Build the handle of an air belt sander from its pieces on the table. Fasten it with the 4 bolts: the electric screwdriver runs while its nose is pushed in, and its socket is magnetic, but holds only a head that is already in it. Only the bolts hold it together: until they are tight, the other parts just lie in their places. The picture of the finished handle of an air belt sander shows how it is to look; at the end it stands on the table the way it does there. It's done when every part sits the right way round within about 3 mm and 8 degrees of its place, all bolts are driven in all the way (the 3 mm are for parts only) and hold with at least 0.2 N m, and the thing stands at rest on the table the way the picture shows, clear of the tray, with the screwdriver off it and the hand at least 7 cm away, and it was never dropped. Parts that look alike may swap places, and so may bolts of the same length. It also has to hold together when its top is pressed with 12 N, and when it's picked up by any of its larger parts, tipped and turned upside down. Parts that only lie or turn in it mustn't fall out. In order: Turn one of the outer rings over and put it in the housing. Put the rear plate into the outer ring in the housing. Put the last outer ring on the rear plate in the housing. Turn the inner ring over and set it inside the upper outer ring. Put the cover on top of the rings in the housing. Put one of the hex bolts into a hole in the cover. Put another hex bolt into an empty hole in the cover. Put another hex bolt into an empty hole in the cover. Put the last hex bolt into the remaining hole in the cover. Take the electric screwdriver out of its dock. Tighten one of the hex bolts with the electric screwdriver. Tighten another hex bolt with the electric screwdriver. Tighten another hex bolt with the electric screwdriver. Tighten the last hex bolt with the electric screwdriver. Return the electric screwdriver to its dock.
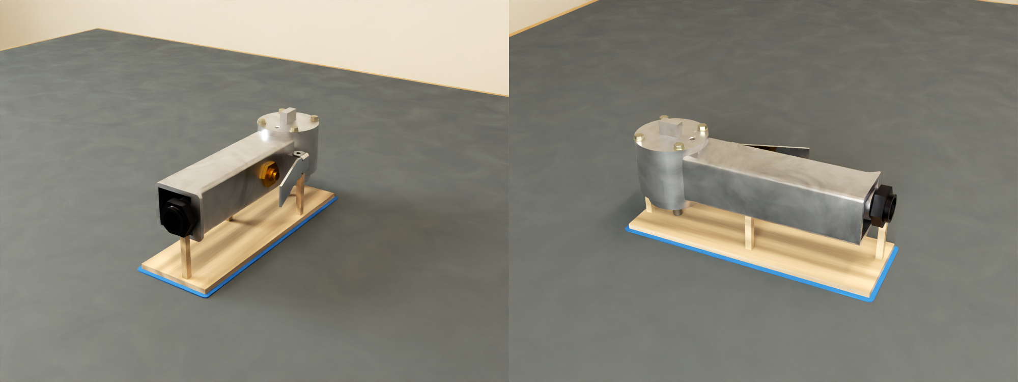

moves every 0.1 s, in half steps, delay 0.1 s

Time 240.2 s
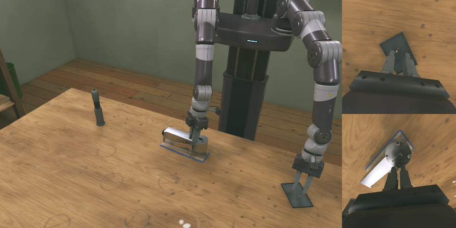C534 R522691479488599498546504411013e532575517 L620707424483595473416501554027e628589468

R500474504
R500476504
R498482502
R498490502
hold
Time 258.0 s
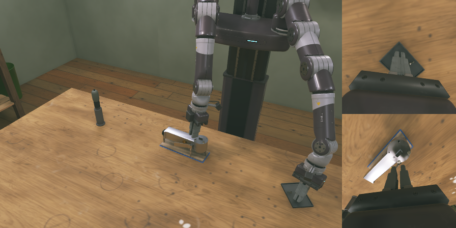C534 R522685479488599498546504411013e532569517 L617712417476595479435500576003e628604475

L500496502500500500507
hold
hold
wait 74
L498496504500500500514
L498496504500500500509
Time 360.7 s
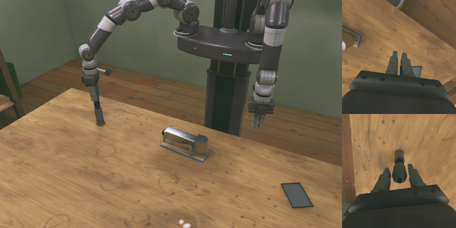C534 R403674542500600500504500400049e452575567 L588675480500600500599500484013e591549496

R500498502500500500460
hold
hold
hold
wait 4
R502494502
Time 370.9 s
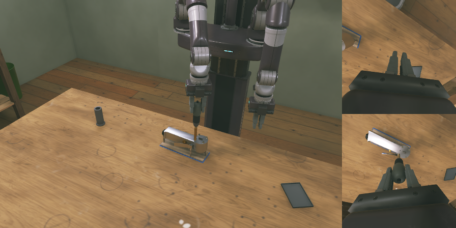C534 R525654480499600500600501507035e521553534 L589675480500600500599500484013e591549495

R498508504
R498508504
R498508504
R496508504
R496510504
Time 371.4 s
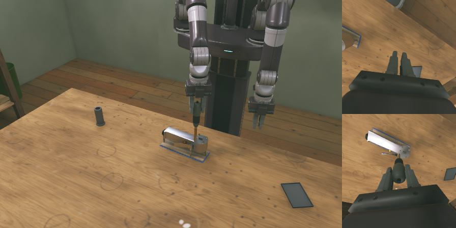C534 R525654480499600500600501507035e521553534 L589675480500600500599500484013e590549495

hold
hold
hold
R500510502
hold
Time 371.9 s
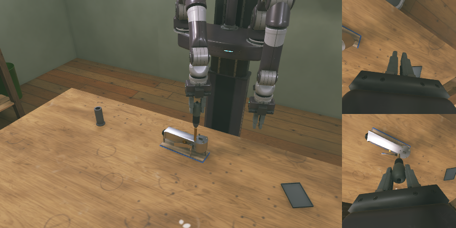C534 R524654480500600500600500507035e521553533 L589675480500600500599500484013e590549495

hold
hold
R498510504
hold
hold
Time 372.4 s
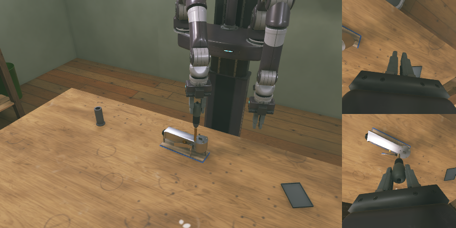C534 R524655480499600500600501507035e521554533 L589675480500600500599500484013e590549495

hold
hold
hold
hold
hold
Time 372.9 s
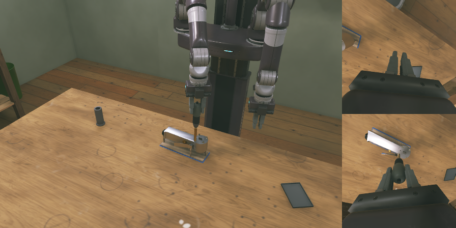C534 R524655480499600500600501507034e521554533 L588675480500600500599500484013e590549495

hold
Re501498490
hold
hold
hold
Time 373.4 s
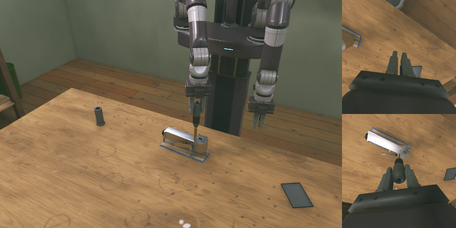C534 R524655480499600500600501507034e521552532 L588674480500600500599500484013e590549494

hold
hold
hold
hold
hold
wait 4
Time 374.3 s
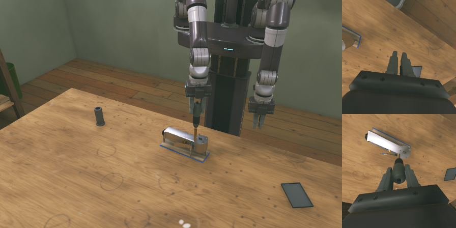C534 R524655480499600500600501507034e521552532 L589675480500600500599500484013e590549494

hold
hold
hold
hold
hold
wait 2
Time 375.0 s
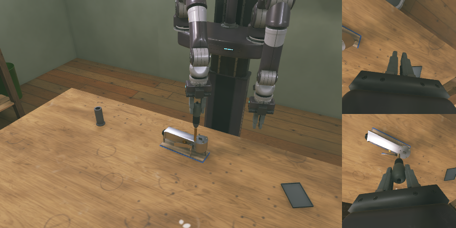C534 R524655480499600500600501507034e521552532 L589675480500600500599500484013e590549494

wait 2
R498502502
R498496502
R500486502
R502478504
R508470504
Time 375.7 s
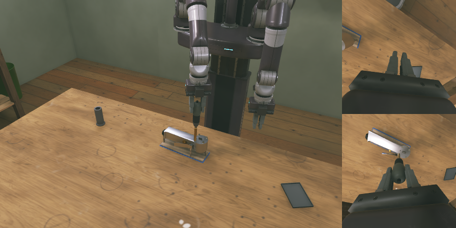C534 R525653480499600500600501507034e521551533 L588675480500600500599500484013e590549494

R518472507
R533486510
R544494508
R546498506
R538500506
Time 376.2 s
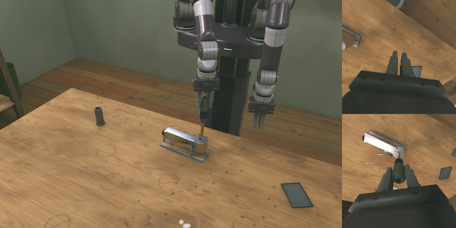C534 R533649481499600500600501507034e525548535 L589675480500600500599500484013e590549494

R522500507
R508500506
R502500504
hold
hold
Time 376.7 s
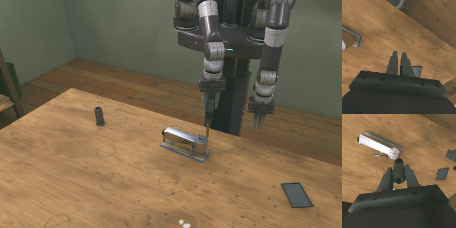C534 R538650481499600500600501507034e528549535 L588675480500600500599500484013e590549494

hold
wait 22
R500498506500498500500
R499498510
R497500512
R497500514
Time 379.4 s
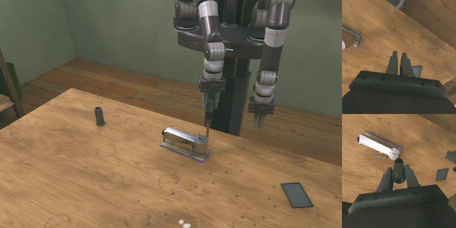C534 R538650482499600500600501508034e529549535 L589675480500600500599500484013e590549494

R499502512
R498502508
R498502504
R500500504
R500500504
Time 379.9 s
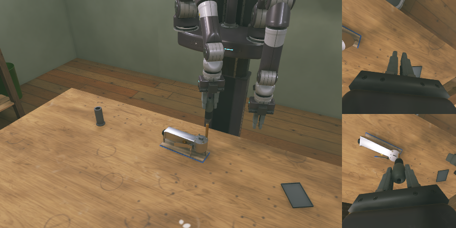C534 R537652484499600500600501508034e528548536 L589675480500600500599500484013e590549494

hold
R498500502
hold
hold
hold
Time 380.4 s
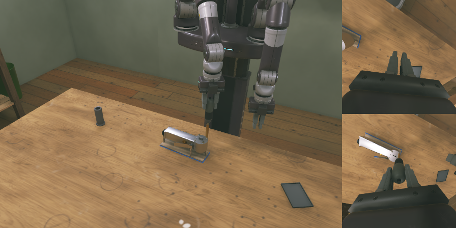C534 R537652484500600500600500508034e528549535 L589675480500600500599500484013e590549494

hold
R500502502
R500506502
R498508502
R498506502
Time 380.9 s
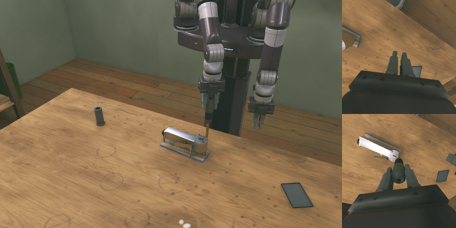C534 R538653484499600500600501508034e529549535 L589675480500600500599500484013e590549494

R498506502
R498508502
hold
R498508504
hold
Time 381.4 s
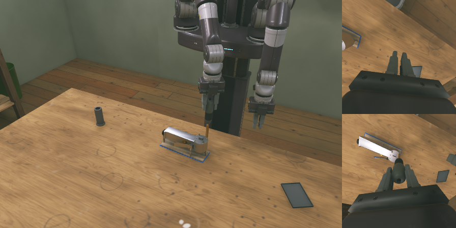C534 R537653484499600500600500508034e529550535 L589675480500600500599500484013e590549494

R498508502
R498510502
hold
hold
R498510502498498500500
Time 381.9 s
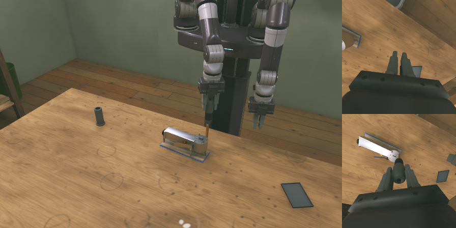C534 R537653484499600501600500508034e528550535 L589675480500600500599500484013e590549494

R498510500
hold
R500508500
R500510500
hold
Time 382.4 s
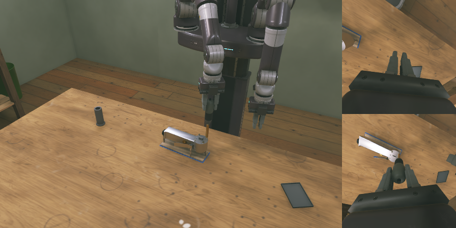C534 R538653484499600501600501509034e529550534 L589675480500600500599500484013e590549494

R498508500
hold
R498510502
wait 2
R498508502
hold
R498510502
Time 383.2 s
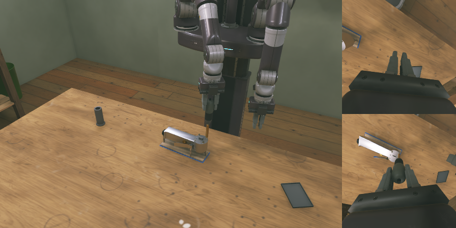C534 R538653484499600501600501509034e529550534 L589675480500600500599500484013e590549494

hold
hold
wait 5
Re502498492
R500506502
R500502500
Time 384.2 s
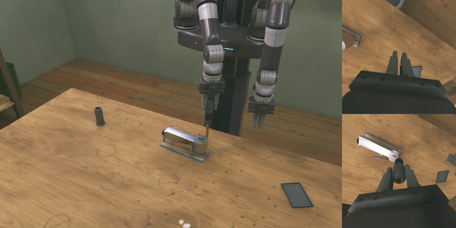C534 R537653484500600501600500509034e529550534 L589674480500600500599500484013e590549494

R498494500
R498484500
R498482498
R500482494
R500488494
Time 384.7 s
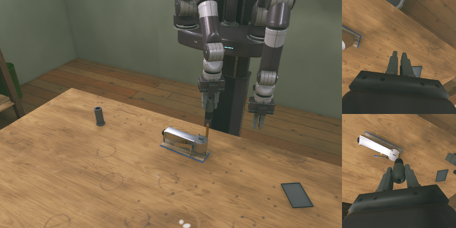C534 R537651483499600500600501509034e528547535 L588675480500600500599500484013e590549493

R500496496
R500500500
hold
hold
hold
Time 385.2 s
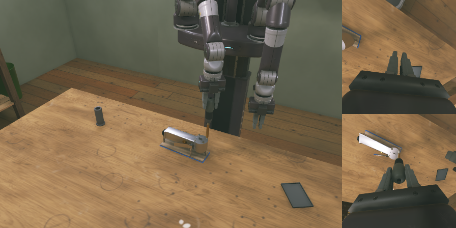C534 R538650482499600500600501509034e529548534 L588675480500600500599500484013e590549493

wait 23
R498496508498500500500
R499498512496500498500
R499498516494498498500
R497498520494498500500
R497500522496500500500
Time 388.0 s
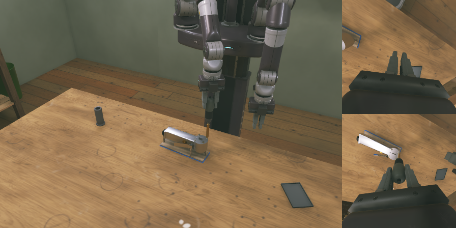C534 R537650483500600497600500509034e528546536 L589675480500600500599500484013e590549493

R499500516496500498500
R499500512
R498502508498500500500
R500504504
R500502504
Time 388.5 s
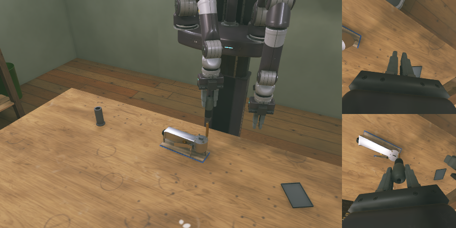C534 R537652487500600494600500510034e528544538 L588675480500600500599500484013e590549493

hold
R498498504
R498498504
hold
hold
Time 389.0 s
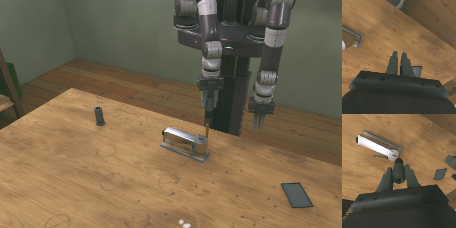C534 R537652487500600493600500510034e528544538 L589675480500600500599500484013e590549493

hold
R500498504
R500504504
R498508504
R498510504
hold
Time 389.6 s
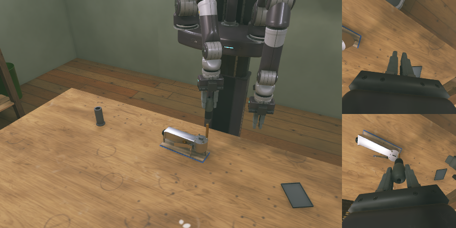C534 R537653487500600493600500510034e528545537 L589675480500600500599500484013e590549493

R500506502
R498508504
R498508504
hold
R500508504
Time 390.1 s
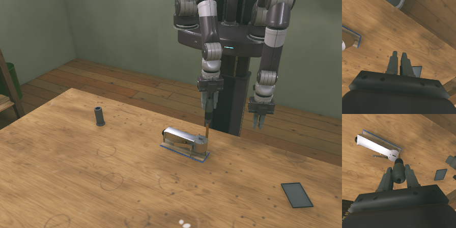C534 R537654486500600493599500510034e528545537 L589675480500600500599500484013e590549493

R500508506
R498508506
R498508504
R498508500504500498500
R500510498506500500500
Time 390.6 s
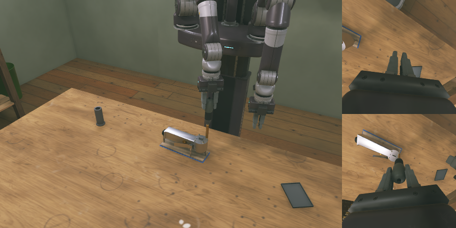C534 R537654486500600493600500510034e528546537 L589675480500600500599500484013e590549493

R500510498504500500500
R500508498504500500500
R500508496504500500500
R500510496504500500500
R500510496504502500500
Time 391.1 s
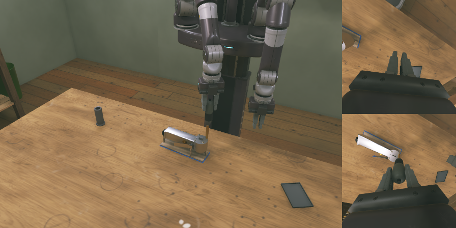C534 R537654484500600498599500510034e528549534 L589675480500600500599500484013e590549493

hold
hold
hold
R500510504
hold
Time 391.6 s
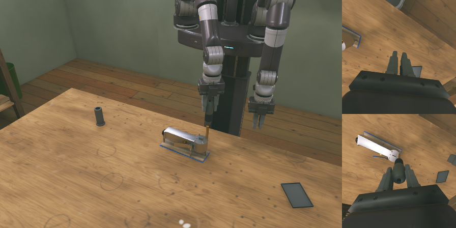C534 R537655483500600500600500510034e529550533 L589675480500600500599500484013e590549493

hold
R498508504
hold
R498508504
R500510504
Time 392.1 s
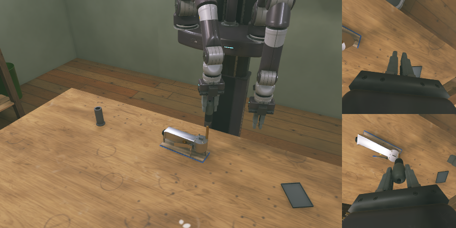C534 R537655483500600500599500511035e529550533 L589675480500600500599500484013e590549493

hold
hold
hold
hold
hold
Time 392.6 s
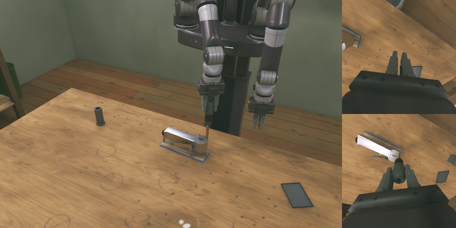C534 R537655483500600500600500510035e529550533 L589675480500600500599500484013e590549493

Re500502492
hold
hold
hold
hold
